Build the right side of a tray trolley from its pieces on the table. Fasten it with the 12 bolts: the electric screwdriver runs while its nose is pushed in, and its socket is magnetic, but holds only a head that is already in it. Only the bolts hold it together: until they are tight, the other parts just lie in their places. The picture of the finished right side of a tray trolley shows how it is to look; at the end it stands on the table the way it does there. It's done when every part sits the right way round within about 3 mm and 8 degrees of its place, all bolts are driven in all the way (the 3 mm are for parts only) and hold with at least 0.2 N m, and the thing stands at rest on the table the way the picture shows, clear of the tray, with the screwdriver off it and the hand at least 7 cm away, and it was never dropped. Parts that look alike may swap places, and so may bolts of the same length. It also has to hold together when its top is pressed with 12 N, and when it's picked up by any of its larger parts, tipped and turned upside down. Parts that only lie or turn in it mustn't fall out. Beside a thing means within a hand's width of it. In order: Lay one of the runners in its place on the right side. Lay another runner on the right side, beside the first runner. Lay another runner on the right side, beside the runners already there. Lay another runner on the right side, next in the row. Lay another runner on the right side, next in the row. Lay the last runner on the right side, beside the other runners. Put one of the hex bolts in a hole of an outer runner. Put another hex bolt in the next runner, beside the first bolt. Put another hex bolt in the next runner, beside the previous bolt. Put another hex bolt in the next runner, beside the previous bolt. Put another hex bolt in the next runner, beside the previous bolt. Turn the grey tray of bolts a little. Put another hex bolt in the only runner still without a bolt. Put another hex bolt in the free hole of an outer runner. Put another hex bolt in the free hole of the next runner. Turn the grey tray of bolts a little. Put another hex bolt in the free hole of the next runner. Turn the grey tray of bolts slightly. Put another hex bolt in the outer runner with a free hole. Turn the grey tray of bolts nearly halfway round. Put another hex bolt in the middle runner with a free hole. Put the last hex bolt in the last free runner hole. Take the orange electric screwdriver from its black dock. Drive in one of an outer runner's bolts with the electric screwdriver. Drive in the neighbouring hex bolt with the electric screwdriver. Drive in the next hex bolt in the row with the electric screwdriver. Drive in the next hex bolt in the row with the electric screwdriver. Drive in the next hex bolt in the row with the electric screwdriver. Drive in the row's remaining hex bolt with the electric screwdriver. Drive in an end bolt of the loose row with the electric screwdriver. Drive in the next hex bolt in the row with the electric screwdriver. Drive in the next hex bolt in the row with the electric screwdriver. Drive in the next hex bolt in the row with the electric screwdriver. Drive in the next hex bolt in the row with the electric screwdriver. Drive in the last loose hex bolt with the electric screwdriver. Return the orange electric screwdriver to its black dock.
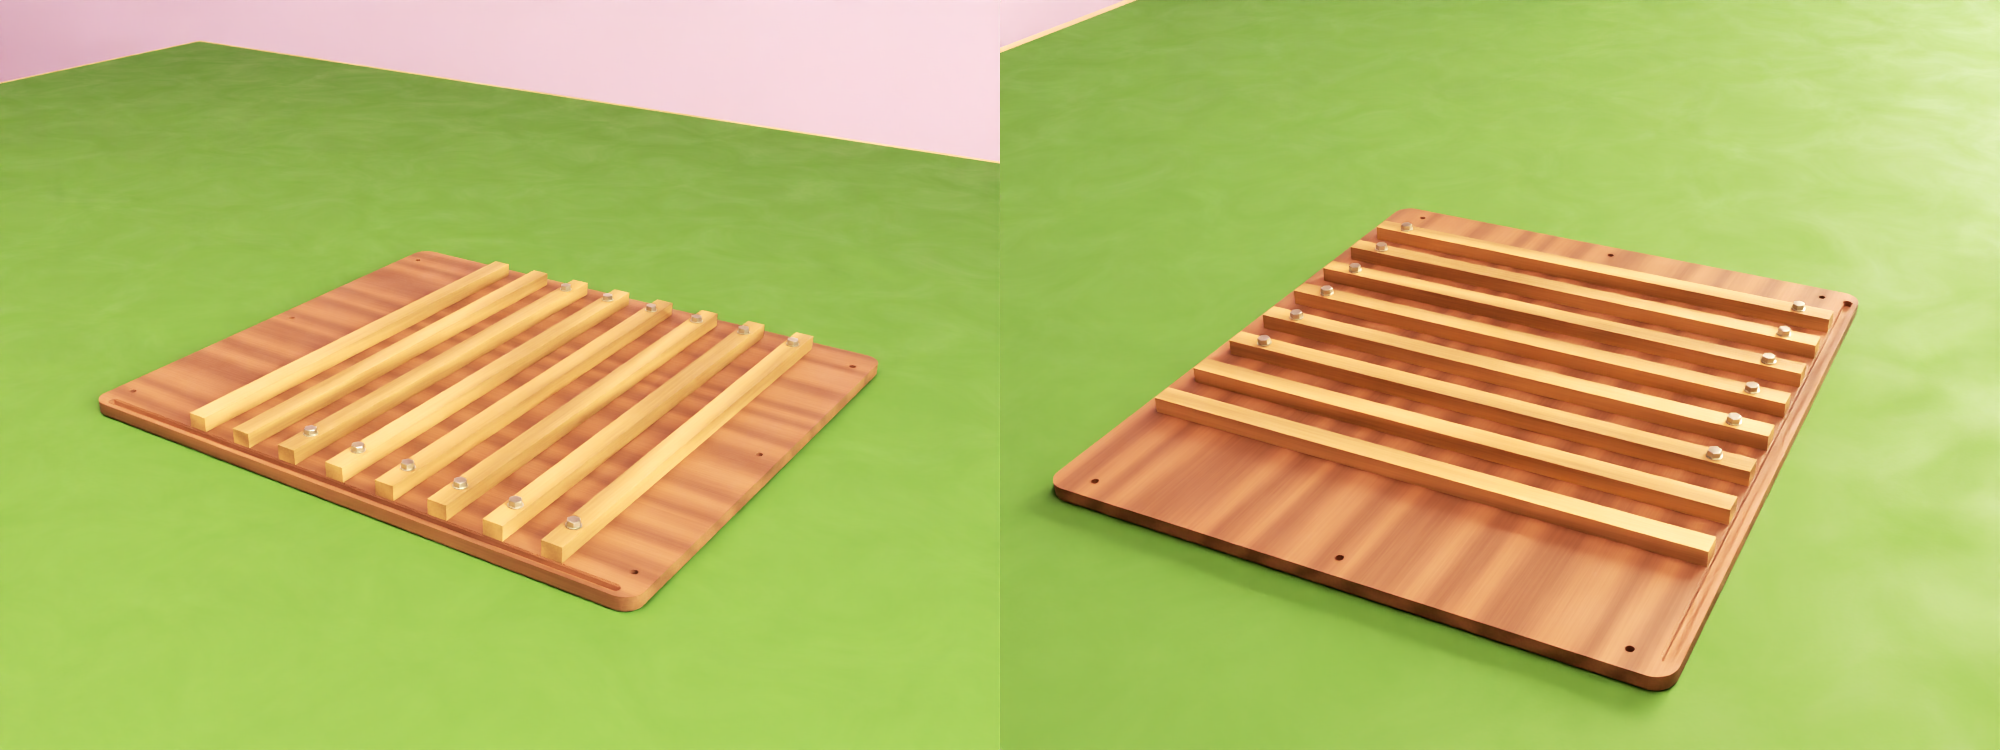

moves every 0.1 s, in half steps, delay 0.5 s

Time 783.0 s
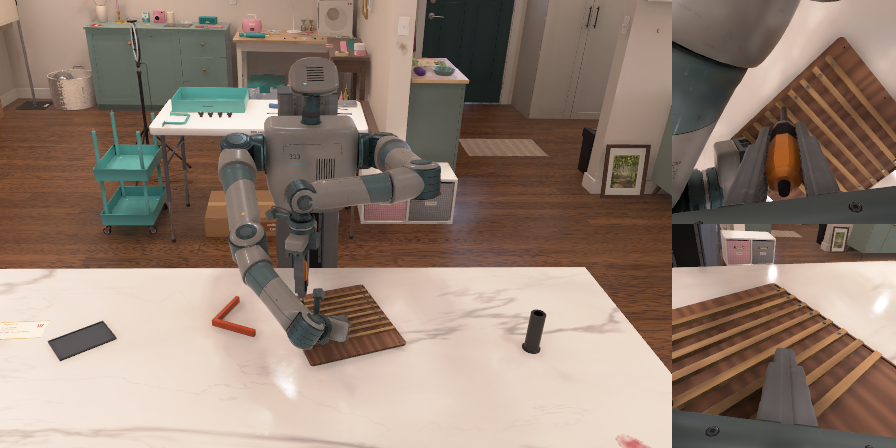C526 R509747590537546581591500459000e442697607 L479719585500600500524500597027e557651618

hold
L500508502
hold
hold
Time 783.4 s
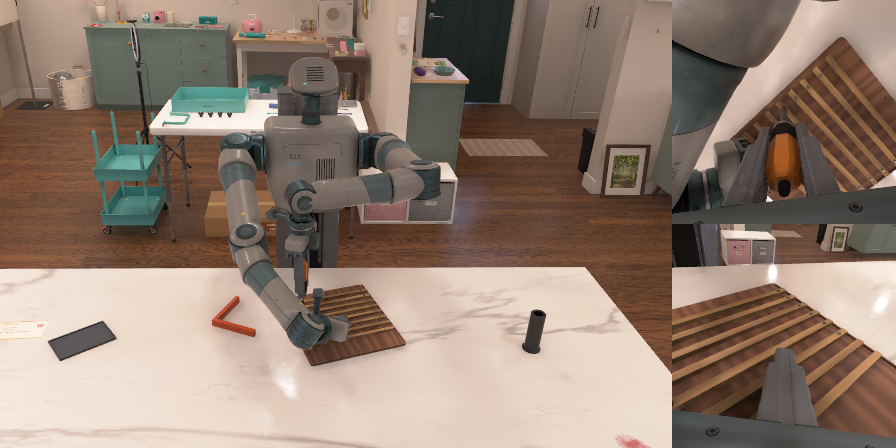C526 R509747590537546581591500459000e442697607 L479719585501600500524500597027e557651618

hold
hold
hold
hold
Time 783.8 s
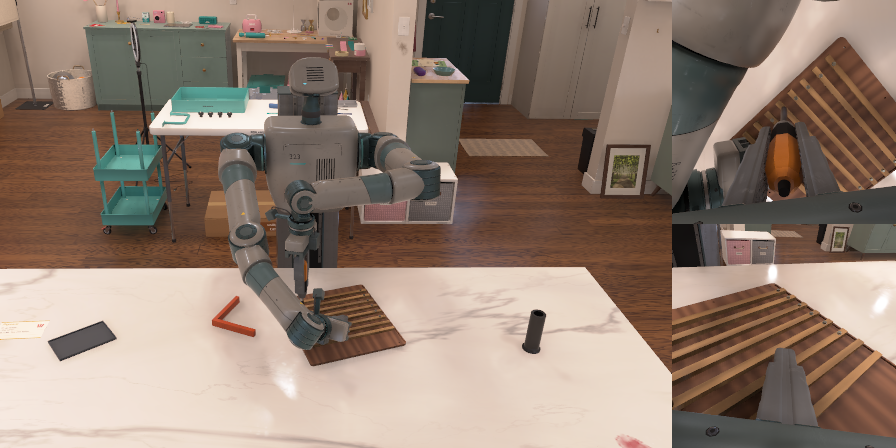C526 R509747590537546581591500459000e442697607 L479719585501600500524500597027e557651618

hold
hold
hold
hold
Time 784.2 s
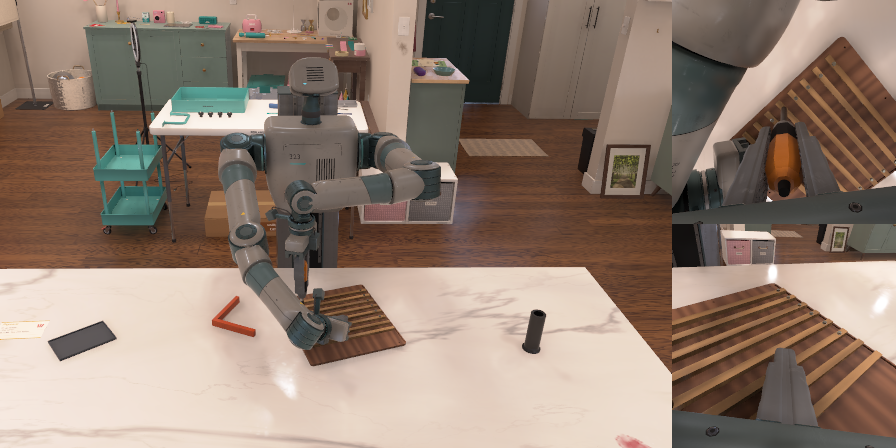C526 R509747590537546581591500459000e442697607 L479719585500600500524500597027e557651618

hold
hold
hold
hold
hold
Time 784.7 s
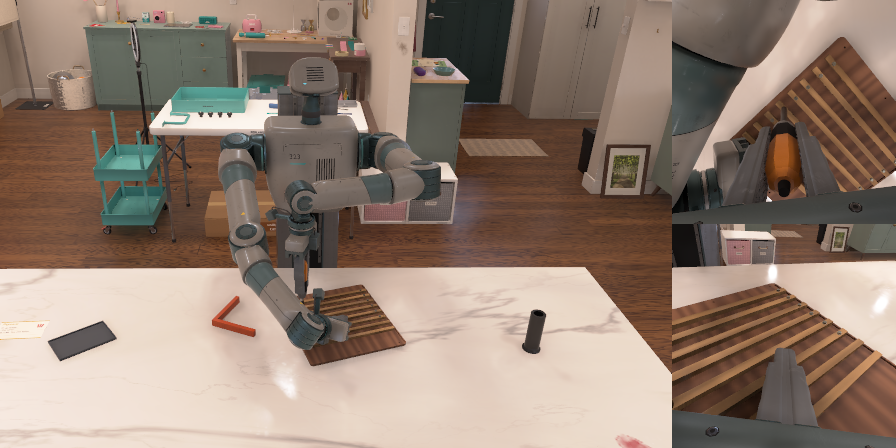C526 R509747590537546581591500459000e442697607 L479719585500600500524500597027e557651618

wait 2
L500504502
L500498502
L500490502
L500482502
L503476497
L508470492
L516478482
L522486470
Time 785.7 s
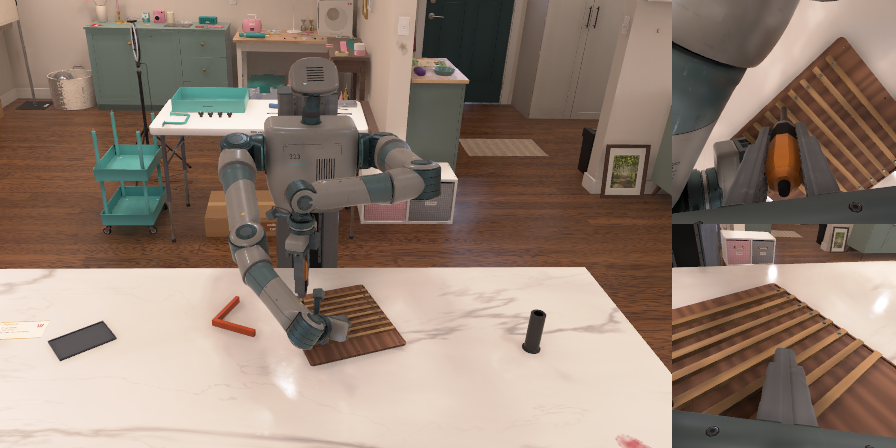C526 R509747590537546581591500459000e442697607 L479719585500600500524500597027e557651618

L523490466
L522492472
L514492482
L508494492
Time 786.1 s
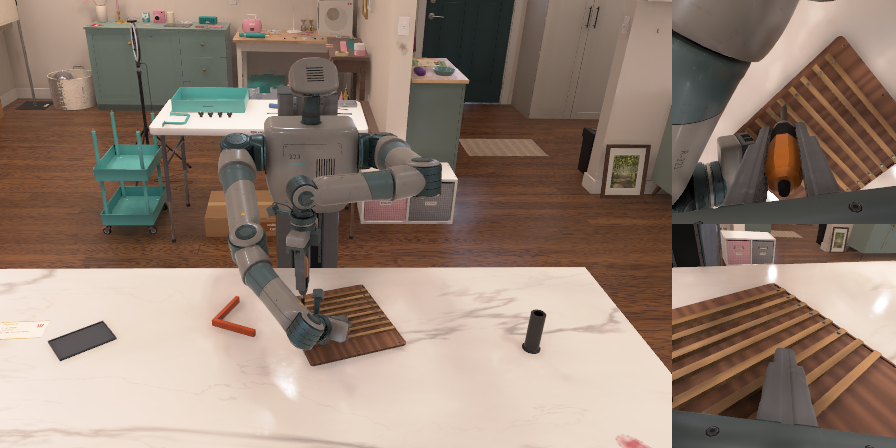C526 R509747590537546581591500459000e442697607 L480715584500600500524500597027e558650619

hold
hold
L500498502
hold
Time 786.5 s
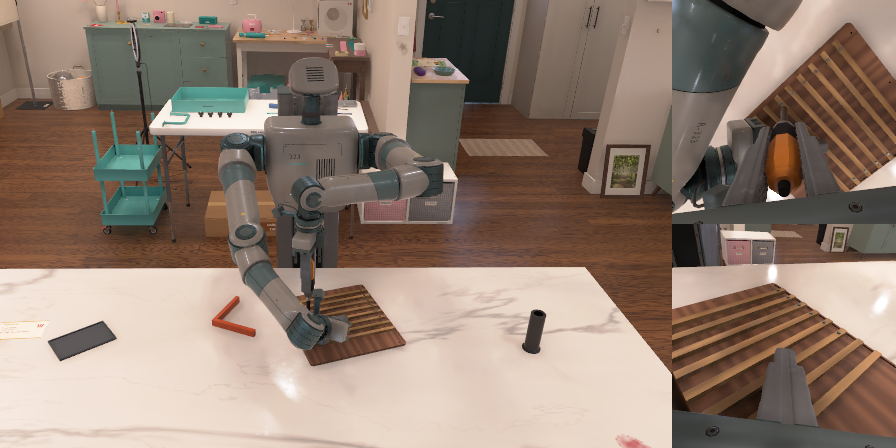C526 R509747590537546581591500459000e442697607 L484714578500600500524500597027e559649619

hold
hold
hold
hold
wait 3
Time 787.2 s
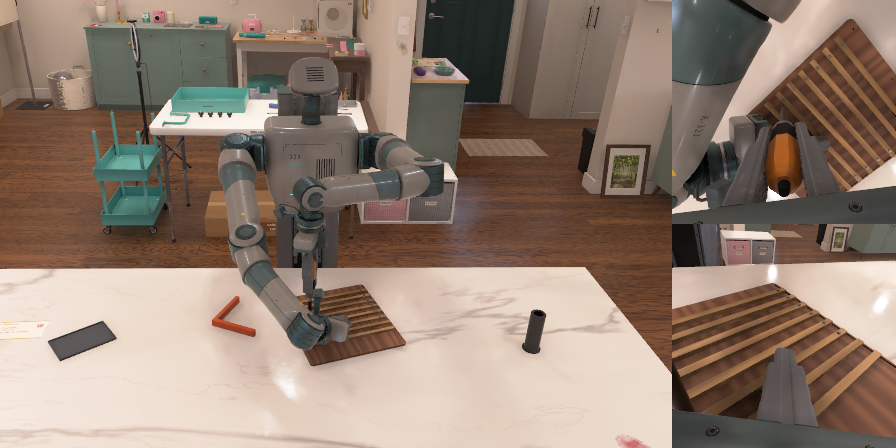C526 R509747590537546581591500459000e442697607 L485714578500600500524500597027e559649619

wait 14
L498498502
L495500503
L491502504
L489504505
L489504505
L491504504
L493504504
L495504503
L497506503
L497506503
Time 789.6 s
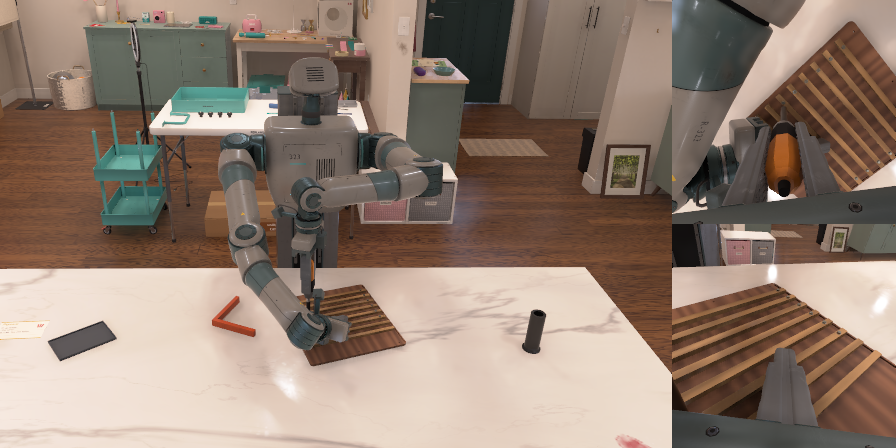C526 R509747590537546581591500459000e442697607 L484714578500600500524500597027e558650619

L498504502
L500502502
L500502502
L500504500
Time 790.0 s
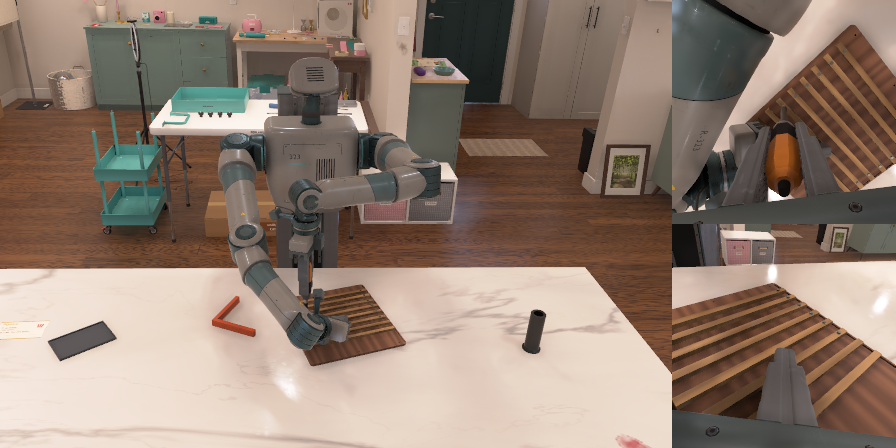C526 R509747590537546581591500459000e442697607 L482716578500600500524500597027e557650618

L500506500
L500508500
hold
hold
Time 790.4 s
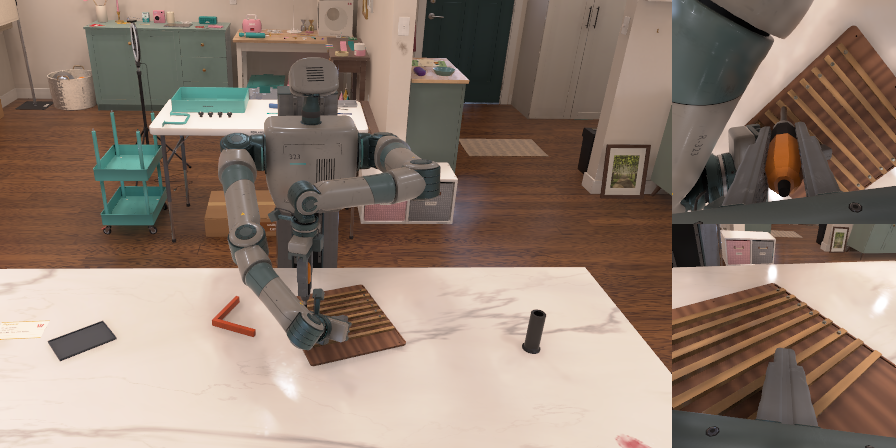C526 R509747590537546581591500459000e442697607 L482717578500600500524500597027e557651618

L502508502
hold
L502508502
L500508500
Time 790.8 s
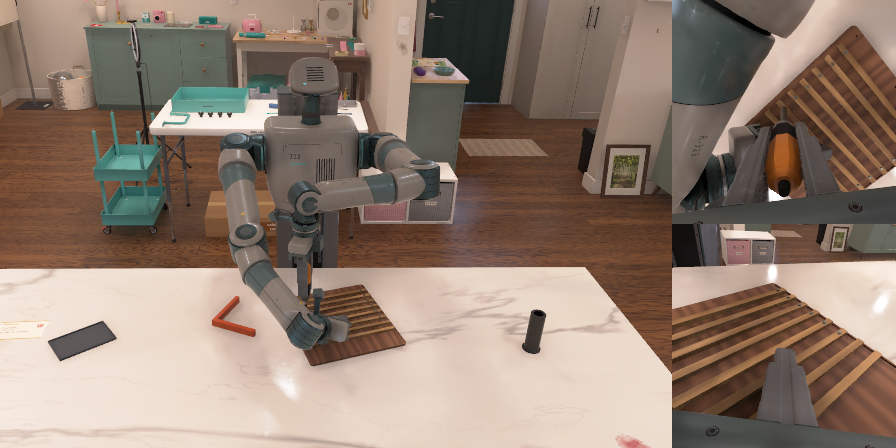C526 R509747590537546581591500459000e442697607 L482717578500600500524500597027e557651618

L500508500
L500508500
hold
L500508500
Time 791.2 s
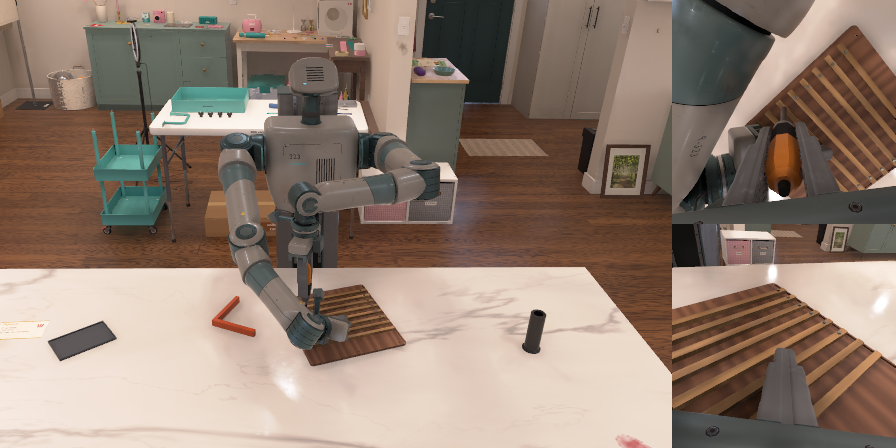C526 R509747590537546581591500459000e442697607 L482717578500600500524500597027e557652618

hold
hold
L500508500
hold
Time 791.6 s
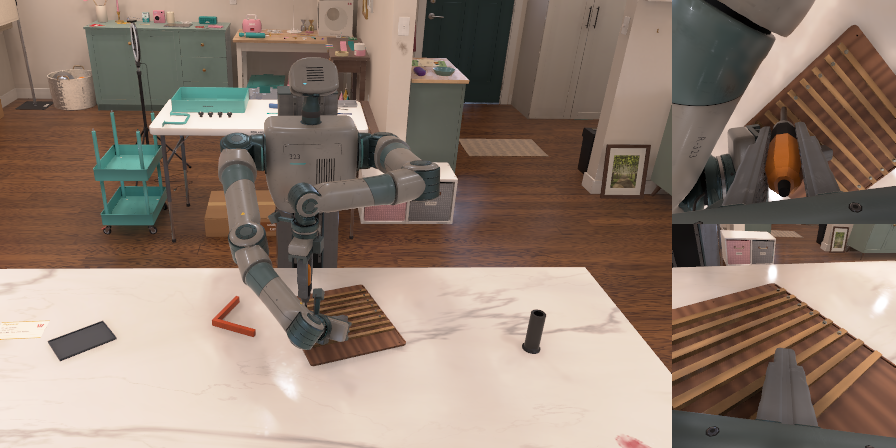C526 R509747590537546581591500459000e442697607 L482718578500600500524500597027e557652618

hold
hold
hold
hold
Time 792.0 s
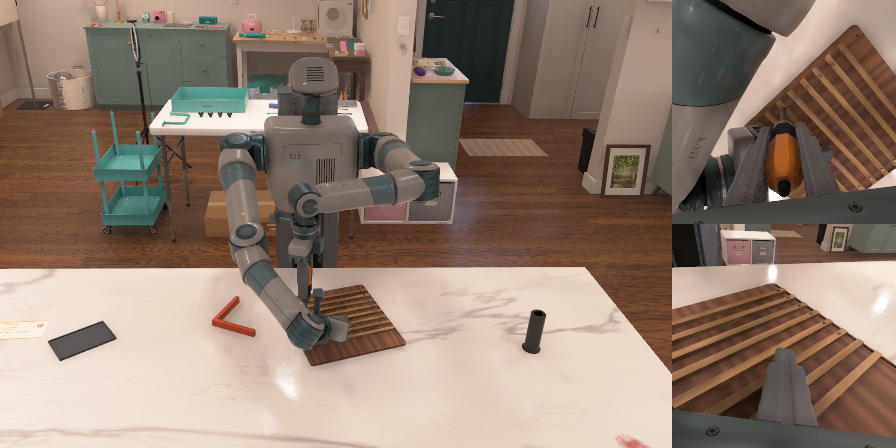C526 R509747590537546581591500459000e442697607 L482718578500600500524500597027e556652618

hold
L500508502
hold
hold
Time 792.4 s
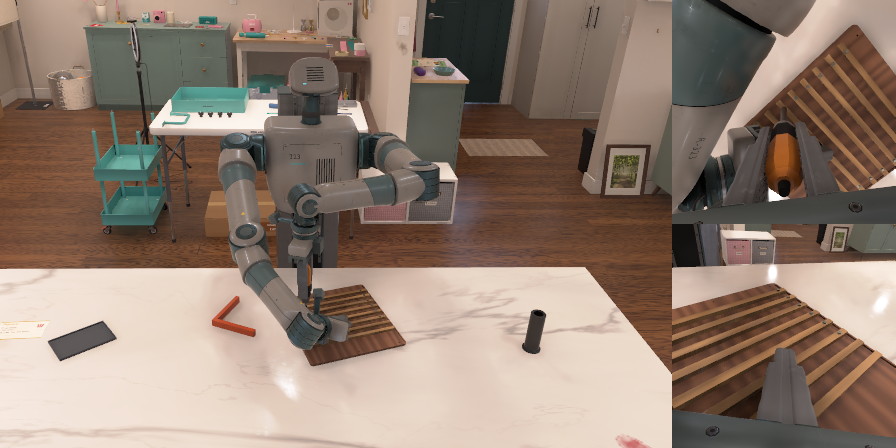C526 R509747590537546581591500459000e442697607 L482718578500600500524499597027e556652618

hold
hold
hold
L500508502
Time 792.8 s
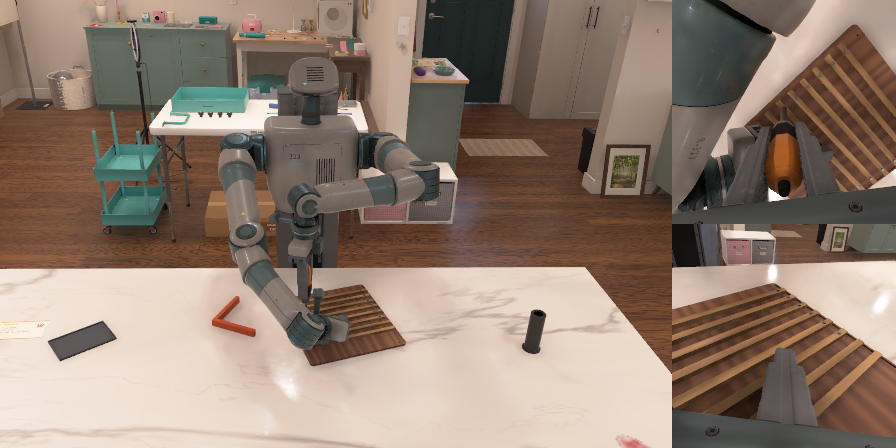C526 R509747590537546581591500459000e442697607 L482718578500600500524500597027e556652618

hold
hold
hold
hold
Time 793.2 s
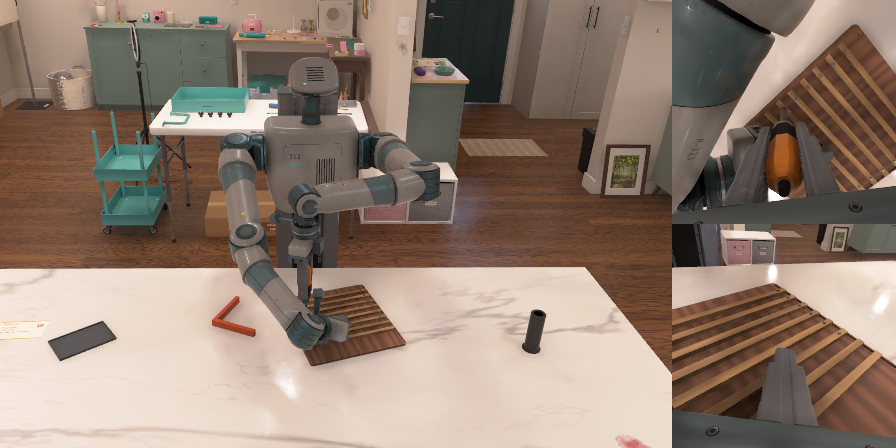C526 R509747590537546581591500459000e442697607 L482718578500600500524500597027e557652618

hold
hold
hold
hold
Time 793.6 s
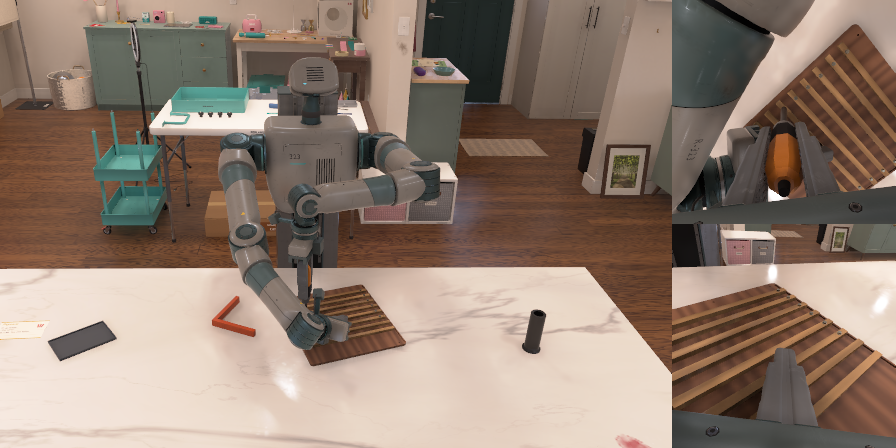C526 R509747590537546581591500459000e442697607 L482719578500600500524500597027e557652618

hold
hold
L500506500
L500508500
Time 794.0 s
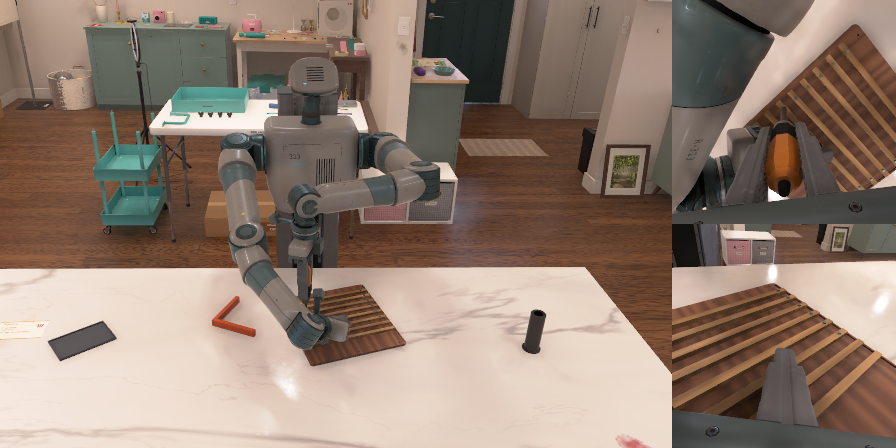C526 R509747590537546581591500459000e442697607 L482719578500600500524500597027e557652618

hold
hold
L500506502
hold
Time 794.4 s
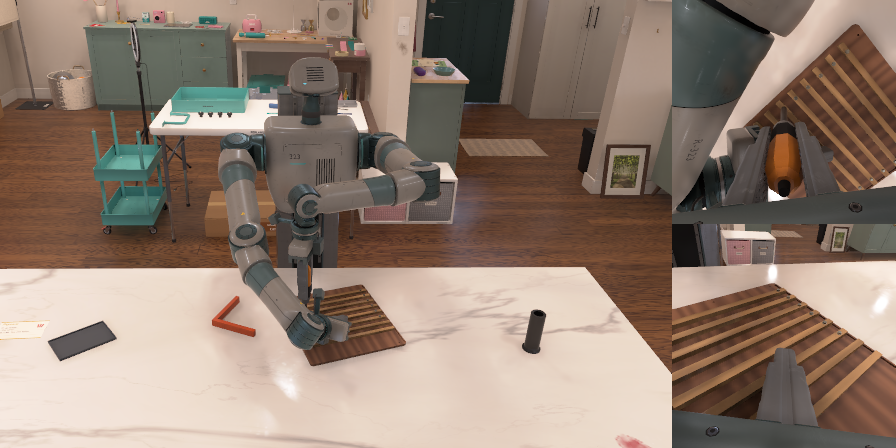C526 R509747590537546581591500459000e442697607 L482719578500600500524500597027e557652618

hold
L502506502
hold
hold
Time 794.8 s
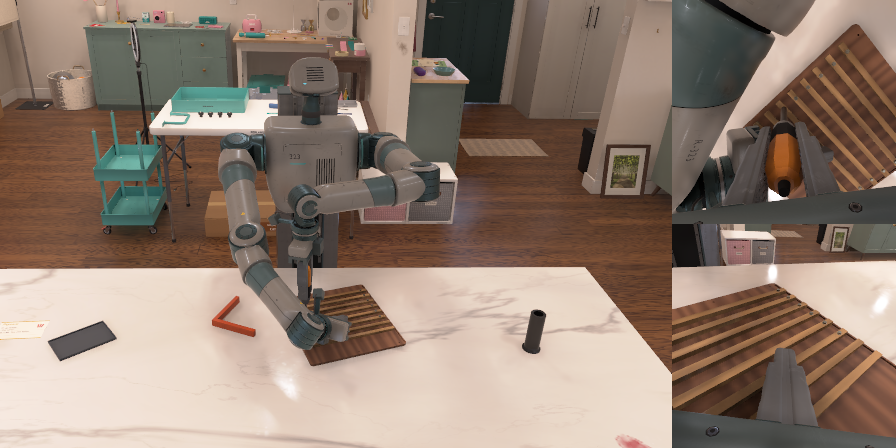C526 R509747590537546581591500459000e442697607 L482719578500600500524500597027e557652618

hold
hold
hold
hold
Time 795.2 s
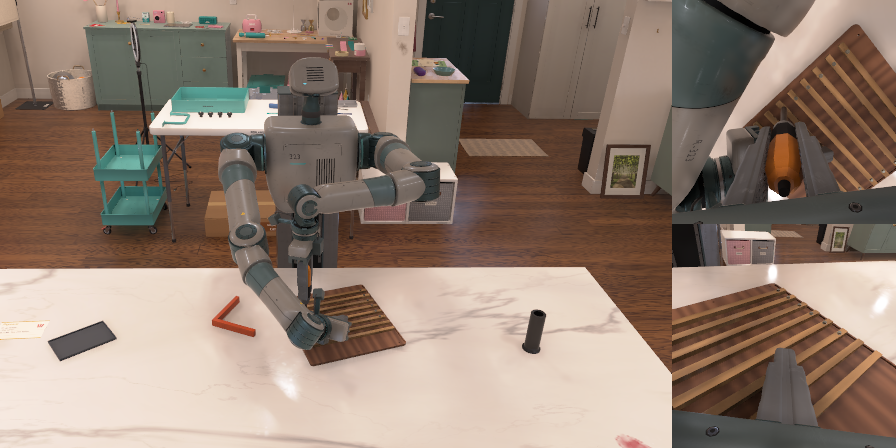C526 R509747590537546581591500459000e442697607 L482719578500600500524500597027e557652618

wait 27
L500504502
L500500502
L500492502
L500482502
L502466502
L509446502500498500500
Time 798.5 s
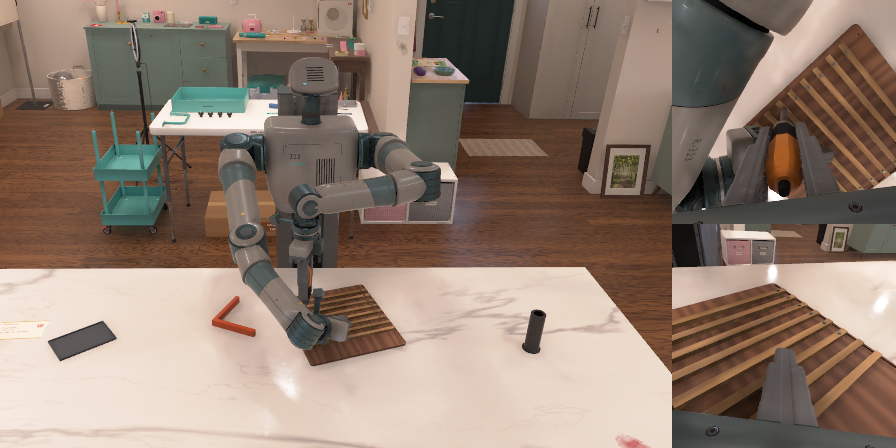C526 R509747590537546581591500459000e442697607 L482719578500600500524500597027e557652618

L521436501500496500500
L537434500500492500500
L561432496500488500500
L583434494500484500500
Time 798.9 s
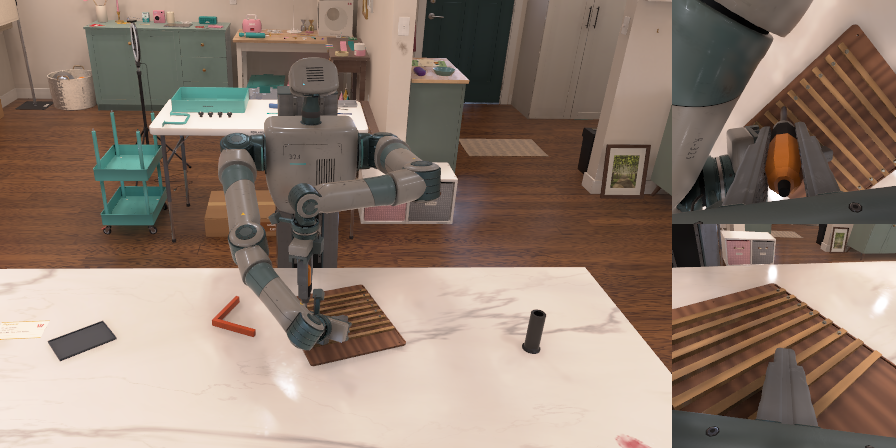C526 R509747590537546581591500459000e442697607 L482718578500600500524500597027e557652618

R499504504 L599436494500482500500
R499500504 L607440494500480500500e574468528
R499488504 L611442493500478500500
R499474504 L613446493500478498500
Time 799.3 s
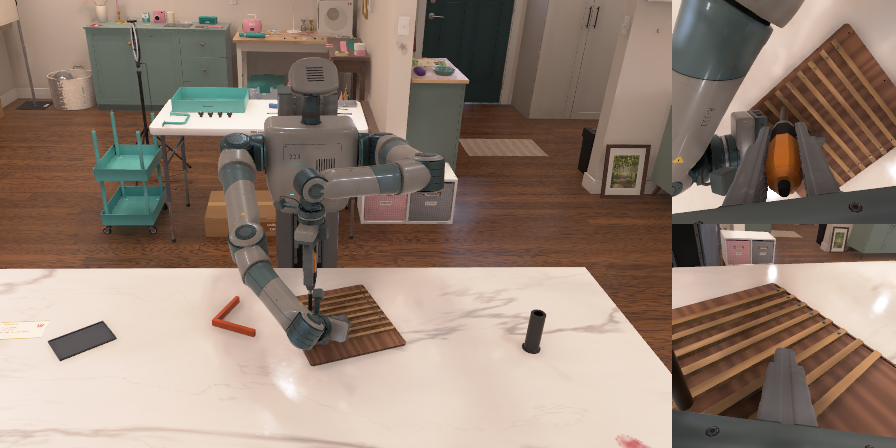C526 R509747590537546581591500459000e442697607 L486707578500600500521500598027e559646620

R499448504 L616450494500476498500
R497426503 L618454496500476498500
R494404501 L620456495500476500500
R492392502500500500540e470446484 L620460495500476500500
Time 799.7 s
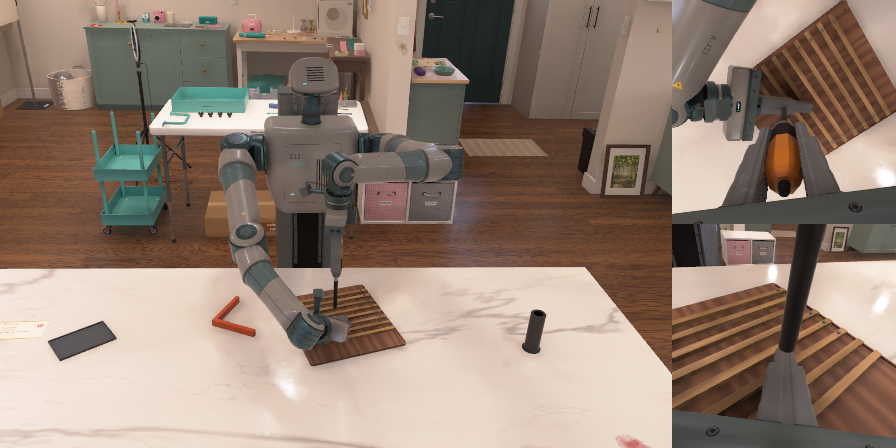C526 R509747590537546581591500459000e442697607 L504696577500600500510501600027e572641624

R482390504500500498540 L622464495502476500500e557492536
R471402507500500500540 L622468497502476498500
R446422508502500500517 L624468496500476498500e551472544
R425450511502500500500 L625476498500476498500
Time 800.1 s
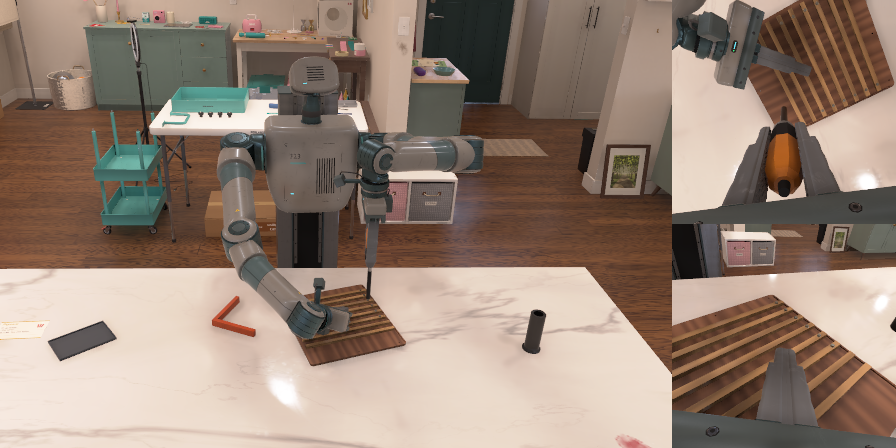C526 R509737589536547581591500459000e438693606 L526687575500600499495501600027e586636631

R400476512 L626480496500476500500e544488541
R384494514 L624486496500476500500
R376508514 L626490494500476498500
R372514513 L626494494500476498500
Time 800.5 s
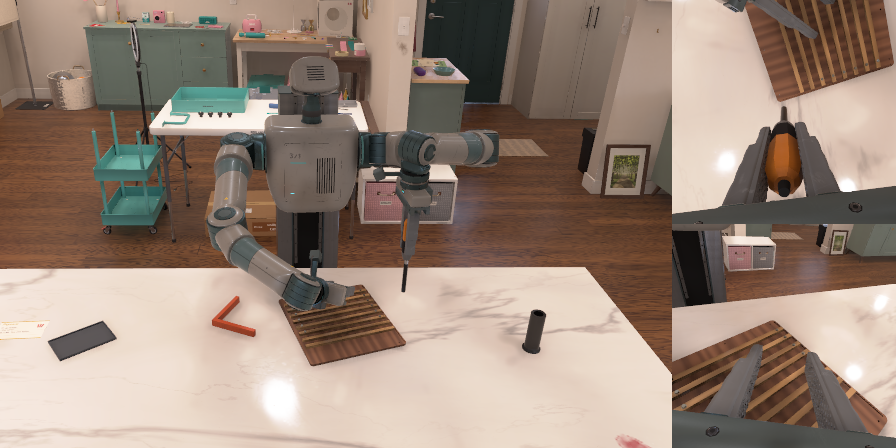C526 R506718590536547580591500459057e429682603 L549681574500600500479500598027e598635639

R374514512 L626498496500476498500
R378514513 L627504498500476498500
R392512514 L624506496500476498500
R409508513 L624508494500476498500
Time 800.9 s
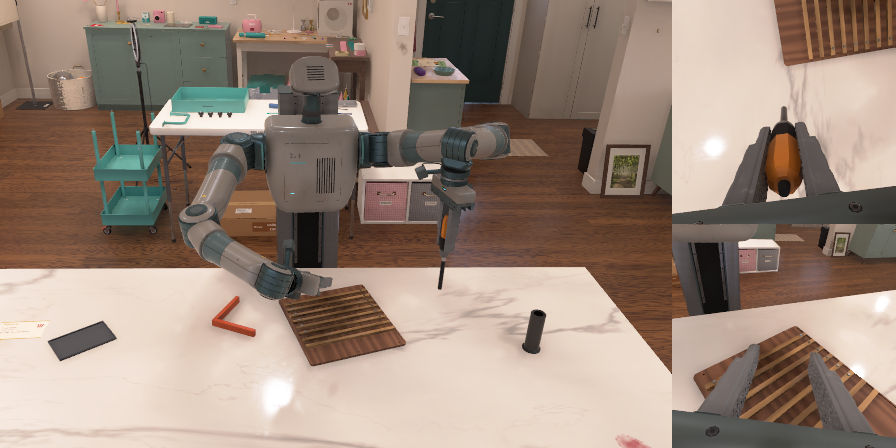C526 R488715591537547580591500459057e411681603 L572678573499600500465500594027e607632647

R432506509 L622512495500476498500
R452504507 L620518495500476498500
R474502504 L614524497500478498500
L604528497500480498500
